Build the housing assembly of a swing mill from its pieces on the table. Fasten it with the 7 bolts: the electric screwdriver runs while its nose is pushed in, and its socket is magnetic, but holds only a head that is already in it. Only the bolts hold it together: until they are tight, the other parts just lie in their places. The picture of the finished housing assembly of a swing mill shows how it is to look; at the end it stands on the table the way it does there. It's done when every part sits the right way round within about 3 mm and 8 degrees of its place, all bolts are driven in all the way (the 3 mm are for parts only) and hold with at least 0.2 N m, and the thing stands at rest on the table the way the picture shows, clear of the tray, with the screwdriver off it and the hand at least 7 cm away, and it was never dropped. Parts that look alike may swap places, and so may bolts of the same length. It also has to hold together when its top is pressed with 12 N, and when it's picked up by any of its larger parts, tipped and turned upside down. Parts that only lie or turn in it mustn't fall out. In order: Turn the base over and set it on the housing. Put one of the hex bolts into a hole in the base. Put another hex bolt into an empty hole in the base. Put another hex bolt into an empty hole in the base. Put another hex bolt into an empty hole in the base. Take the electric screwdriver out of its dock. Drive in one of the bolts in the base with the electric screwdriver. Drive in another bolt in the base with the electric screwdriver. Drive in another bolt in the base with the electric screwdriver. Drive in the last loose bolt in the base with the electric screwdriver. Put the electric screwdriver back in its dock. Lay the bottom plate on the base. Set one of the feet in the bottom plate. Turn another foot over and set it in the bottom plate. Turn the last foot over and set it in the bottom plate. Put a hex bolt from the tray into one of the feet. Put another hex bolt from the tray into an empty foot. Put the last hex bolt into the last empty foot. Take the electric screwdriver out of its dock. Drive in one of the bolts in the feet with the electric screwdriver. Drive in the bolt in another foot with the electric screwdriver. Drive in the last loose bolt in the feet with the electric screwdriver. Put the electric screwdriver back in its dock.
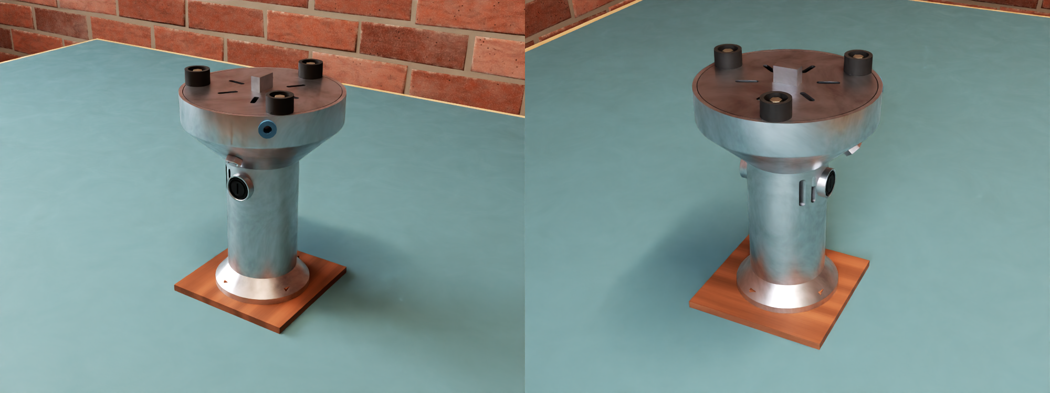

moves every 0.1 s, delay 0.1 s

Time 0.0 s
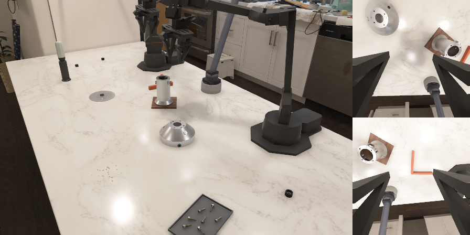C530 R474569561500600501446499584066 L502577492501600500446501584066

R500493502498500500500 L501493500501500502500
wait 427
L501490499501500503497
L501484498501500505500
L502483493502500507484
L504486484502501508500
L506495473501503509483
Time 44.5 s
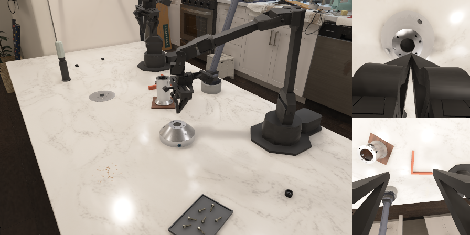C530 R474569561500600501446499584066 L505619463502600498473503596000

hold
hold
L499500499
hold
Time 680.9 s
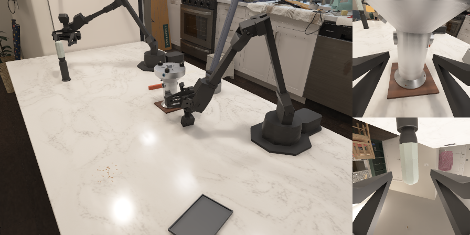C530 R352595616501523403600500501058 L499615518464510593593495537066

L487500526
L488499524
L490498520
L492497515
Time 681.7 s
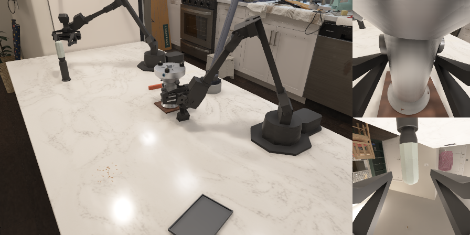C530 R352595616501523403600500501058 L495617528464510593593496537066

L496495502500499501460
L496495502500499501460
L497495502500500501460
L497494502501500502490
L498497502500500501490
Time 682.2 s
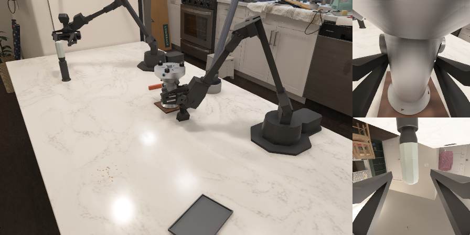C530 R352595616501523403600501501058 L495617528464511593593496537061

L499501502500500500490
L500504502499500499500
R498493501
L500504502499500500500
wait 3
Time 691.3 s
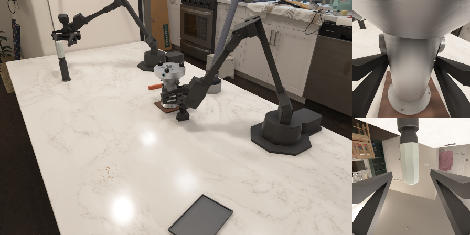C530 R352595615501523403600500501058 L495617528463511592593497537061

R499502459499496503500
R499501463
R499499471499498502500
R499497479
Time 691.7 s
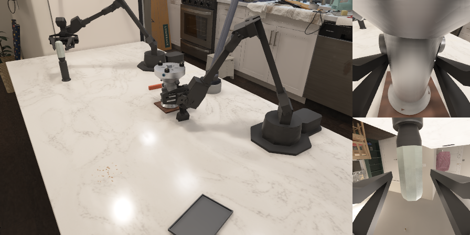C530 R353598604505523403600501505058 L495617528463511592593497537061

hold
hold
hold
hold
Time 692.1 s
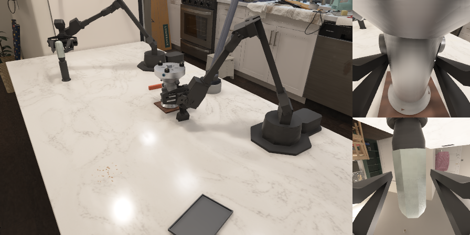C530 R353600600506523403600500506058 L495617528463511592593497537061

R497492498499501503460
R497492498499501503460
R498492498499500502460
R498492498499500502460
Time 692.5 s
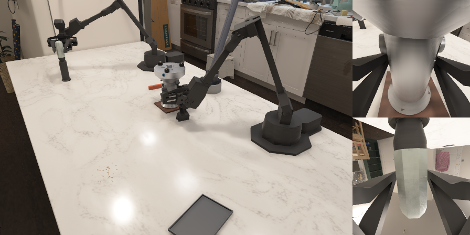C530 R353600599505523403600501506036 L495617528463511592593497537061

R499492498499500502464
hold
R499486498499500503500
R501473498498500505500
R502464498498500506500
R502460497498500507500
R502459497
R502460497
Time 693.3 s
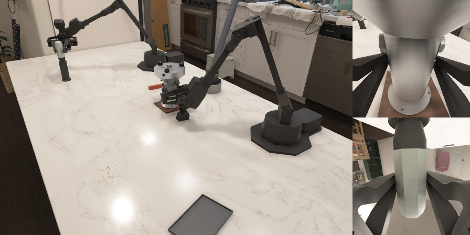C530 R353599599505523403600501506034 L495617528463511592593497537061

hold
R501465498
hold
hold
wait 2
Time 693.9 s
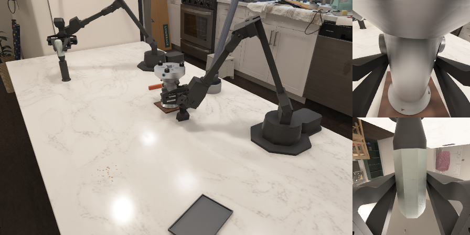C530 R353597599505523403600501506034 L495617528463511592593497537061

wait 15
R502464499
R502458499498500507500
R502442499
R503422500
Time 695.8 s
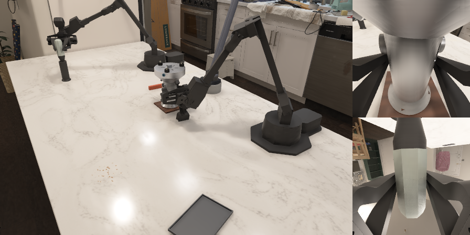C530 R353596599505523403600500505034 L495617528463511592593497537061

R504406500497500508500
R506397500
R509397498497499509500
R514402496497498510500
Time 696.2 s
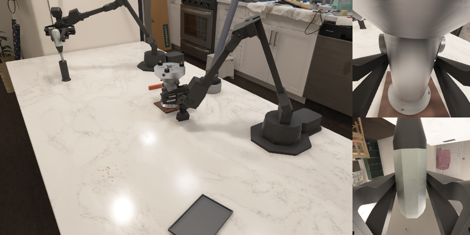C530 R353581599505522403600499505034 L495617528463511592593497537061

R526415490
R539428484497497508500
R553438477
R563445472497498505500
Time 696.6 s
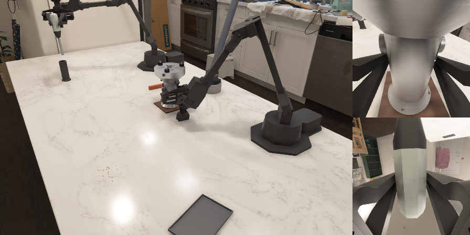C530 R356563597506521402600502506034 L495617528463511592593497537061

R569450470497499504500
R572452469497499504500
R574455469497498505500
R574458468496497505500
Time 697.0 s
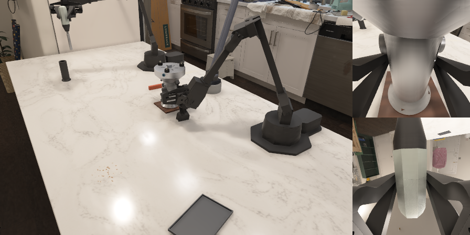C530 R373554589508521403600501508034 L495617528463511592593497537061

R575461468496496506500
R577462469495495506500
R577463470495493506500
R577464471494492506500
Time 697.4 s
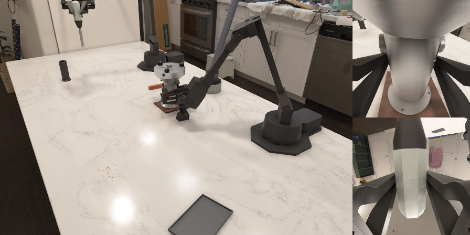C530 R395547577512521403599504513034 L495617528463511592593497537061

R576465472494491505500
R576466472493490505500
R577467472493489504500
R578468471493488503500
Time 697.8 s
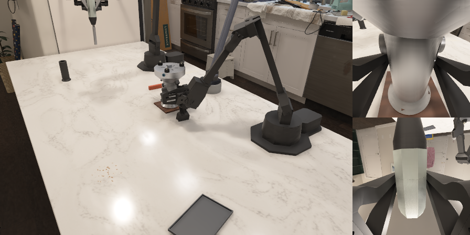C530 R413542568519520404598506521034 L495617528463511592593497537061

R578467471492488503500
R577465472492487503500
R575470470492487501500
R572477468494486500500 L501504501
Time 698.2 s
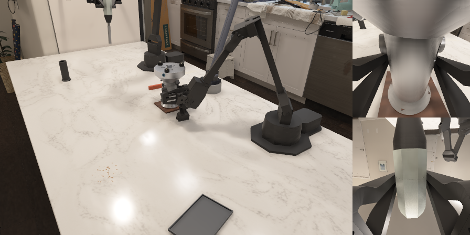C530 R434538557531517406594509533034 L495617528463511592593497537061

R572478467494486499500
R572481466495486498500
R572485465496487497500
R572487466497488497500
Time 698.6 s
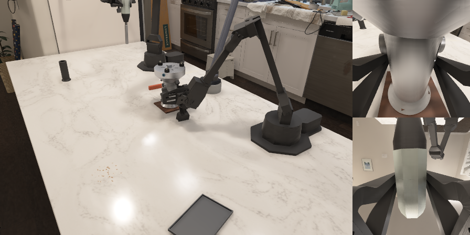C530 R458535545546514413587509548034 L495617528463510592593497537061

R570492467498488496500
R567498469499488496500
R558506474501489497500
R548512479502490497500
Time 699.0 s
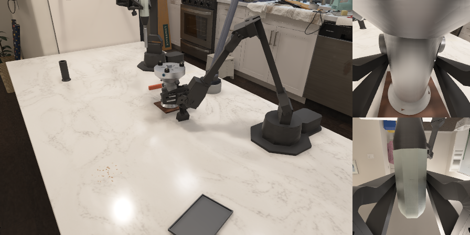C530 R477537535556514418582506557034 L495617528463510592593497537061

R533510486502493497500
R520505492501496498500
R510496497
hold
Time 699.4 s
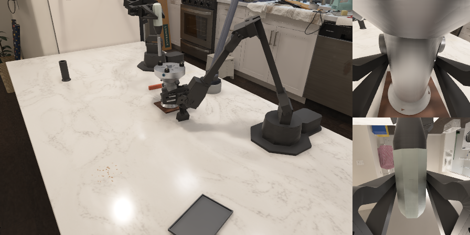C530 R489545530564517425576501565034 L495617528463510592593497537061

hold
hold
hold
hold
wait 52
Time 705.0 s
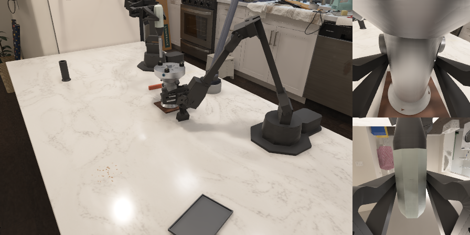C530 R490545529564517425576501565034 L495617528463510592593497537061

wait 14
R502487501
R502489500498500501500
R504490498499500502500
R506490497500500504500
R508489496500500505500
R508489496499500505500
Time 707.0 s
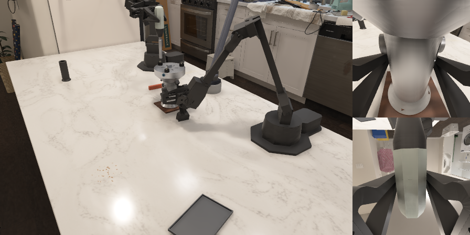C530 R491547528563522426576501565034 L495617528463510592593497537061

R507490497499500505500
R505490498
R504489499
hold
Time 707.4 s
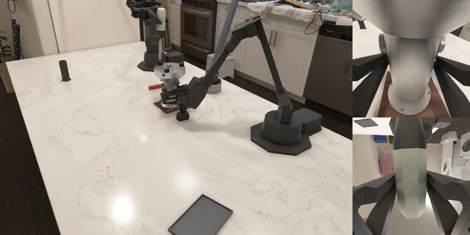C530 R492548527563526427575503566034 L495617528463510592593497537061

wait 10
R501485503
R501485505
R501486506
R501487507496499500500
R501488507
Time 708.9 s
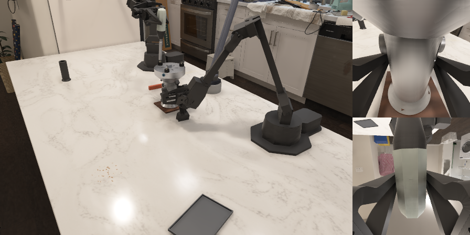C530 R492548527563527427575504566034 L495617528463510592593497537061

R501488506
R500488506
R500488505
R500488505
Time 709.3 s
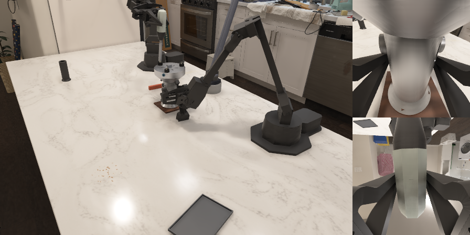C530 R493550527563527427575505566034 L495617528463510592593497537061

R501487505
R501487505497500498500
R502487507497499498500
R502485507497499499500
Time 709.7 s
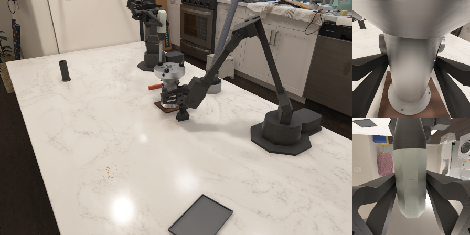C530 R493550527563526427574505567034 L495617528463510592593497537061

R501483506
R499481505497501500500
R497481503497502501500
R496481502497503501500
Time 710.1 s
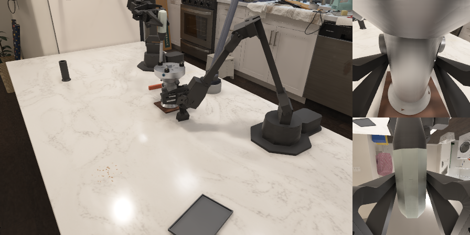C530 R493550528564526428574504567034 L495617528463510592593497537061

R496481501496503500500
R497483502
R499485503495501500500
R501487504496500499500
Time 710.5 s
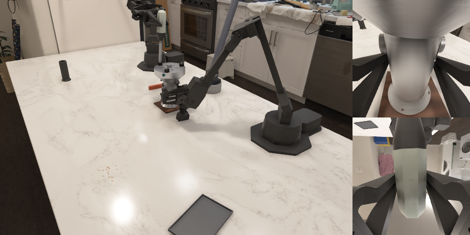C530 R492550527562527427575504566034 L495617528463510592593497537061

R502488506496499499500
R503489507
R504489507497498499500
R503488507
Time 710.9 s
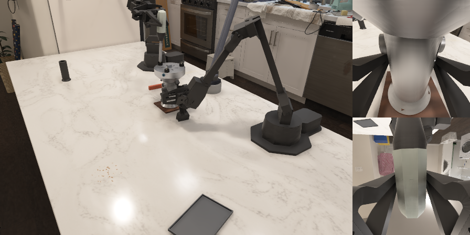C530 R493550527563526427575505566034 L495617528463510592593497537061

R502485506497499500500
R500486505498500500500
R497488503498501500500
R496493502499502500500
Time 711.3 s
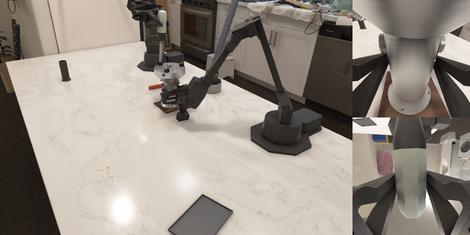C530 R493550527563526427574505567034 L495617528463510592593497537061

R496499502500501501500
R496504502501501501500
R496508502502501501500
R495510501
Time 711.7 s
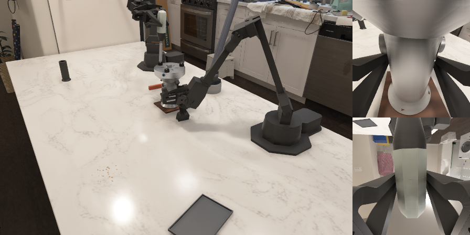C530 R493551527563526427575504566034 L495617528463510592593497537061

R496511501
R496509502501501501500
R496505505499501501500
R495503506498501500500
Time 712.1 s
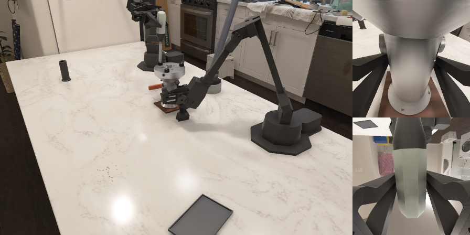C530 R492552528563526427575503566034 L495617528463510592593497537061

R493500508497501499500
R492501508497501498500
R492501509497501498500
R493501508
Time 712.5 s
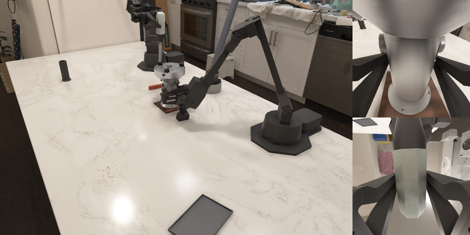C530 R491552529563523426576503565034 L495617528463510592593497537061

hold
R496501505500500500500
hold
hold
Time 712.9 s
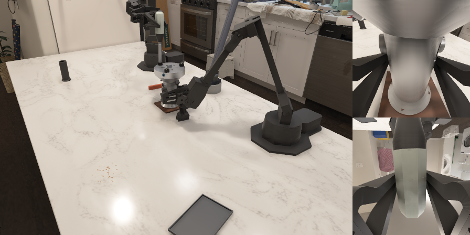C530 R490552530563520425576503565034 L495617528463510592593497537061

hold
hold
hold
hold
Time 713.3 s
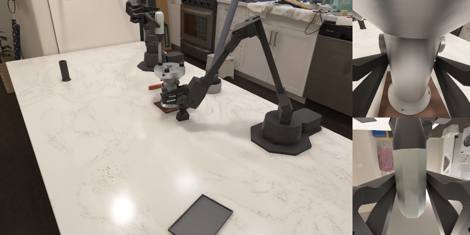C530 R490552530563520425576503565034 L495617528463510592593497537061

hold
hold
hold
hold
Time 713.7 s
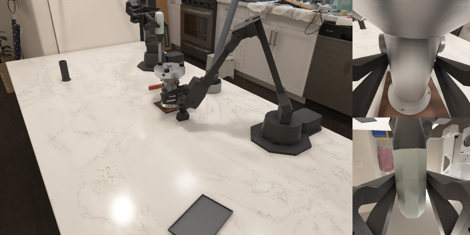C530 R490552530563520425576503565034 L495617528463510592593497537061

hold
hold
hold
hold
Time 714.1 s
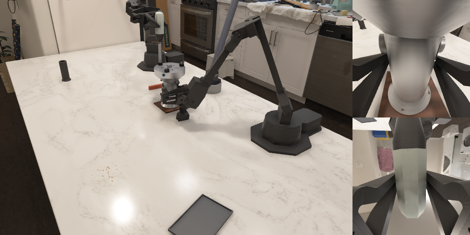C530 R490552530563520425576503565034 L495617528463510592593497537061

hold
hold
hold
hold
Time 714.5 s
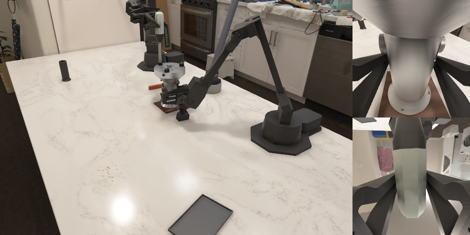C530 R490552530563520425576503565034 L495617529463510592593497537061

hold
hold
hold
hold
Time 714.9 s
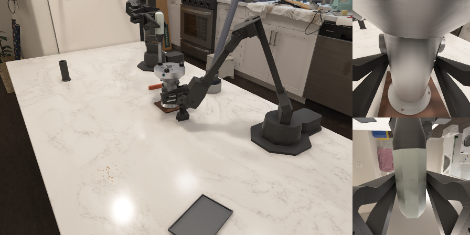C530 R490552530563520425576503565034 L495617529463510592593497537061

hold
hold
hold
hold
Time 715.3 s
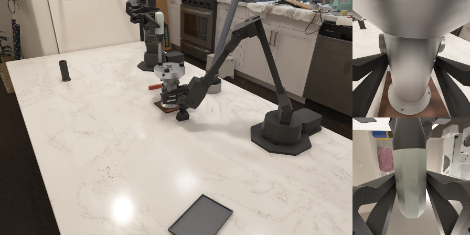C530 R490552530563520425576503565034 L495617529463510592593497537061

hold
hold
hold
hold
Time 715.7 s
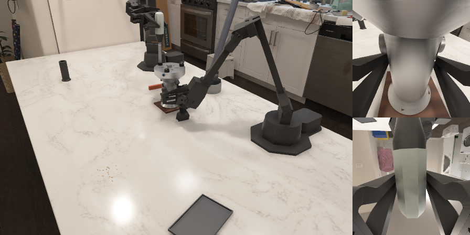C530 R490552530563520425576503565034 L495617529463510592593497537061

hold
hold
R498501503
R499506501501500501500
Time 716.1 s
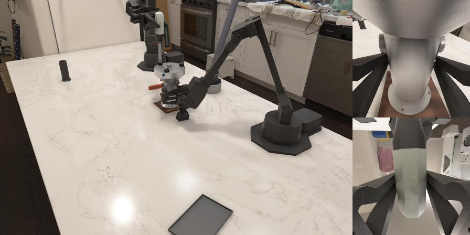C530 R490552530563520425576503565034 L495617529463510592593497537061

R499510499502501501500
R499510499
R498510499
hold
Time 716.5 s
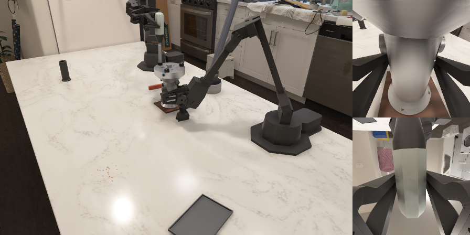C530 R490553530563520425576503565034 L495617529463510592593497537061

R498509499
hold
R498509499
hold
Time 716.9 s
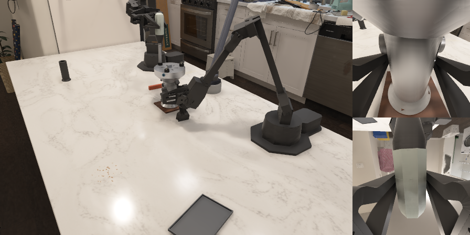C530 R490553530563520425576503565034 L495617529463510592593497537061

R498510499
hold
hold
hold
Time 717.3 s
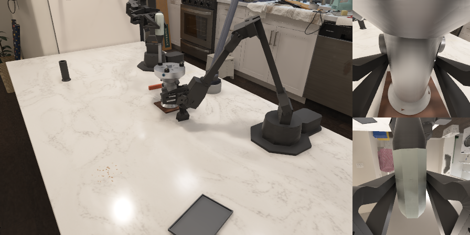C530 R490553530563520425576503565034 L495617529463510592593497537061

R498510499
hold
hold
hold
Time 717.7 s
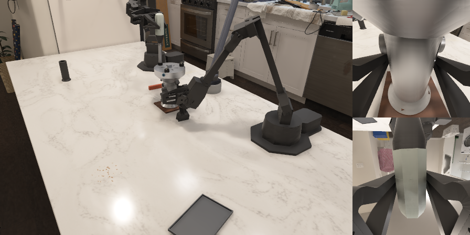C530 R490554530563520425576503565034 L495617529463510592593497537061

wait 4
R498510500
hold
hold
hold
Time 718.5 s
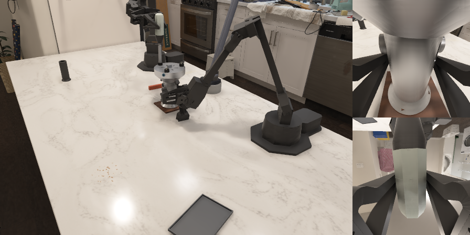C530 R490554530563520425576503565034 L495617529463510592593497537061

hold
hold
R498511500
hold
hold
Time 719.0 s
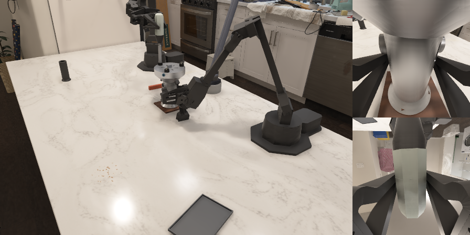C530 R490554530563520425576502565034 L495617529463510592593497537061

hold
hold
hold
hold
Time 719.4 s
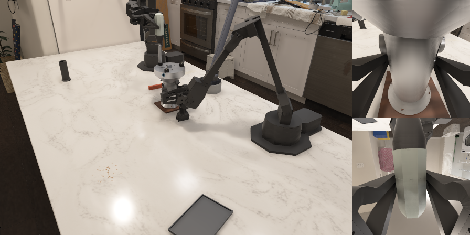C530 R490554530563520425576502565034 L495617529463510592593497537061

R499512500
hold
hold
hold
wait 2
